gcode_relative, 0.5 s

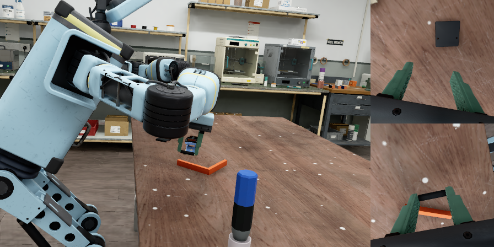R 371 -282 106, -8 11 -99, -91 39 12, 42. L 480 164 105, 0 0 -100, -53 85 0, 59. Base. Camera 6 -1199 422, 35 91 -23, 94 -34 7

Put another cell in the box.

T1 G91 G1 X45.6 Y101.5 Z2.0 A-4.9 B0.1 C-33.6 S29.2
T2 G91 G1 X-5.4 Y112.3 Z-0.8 A0.2 B-0.2 C37.7 S59.2
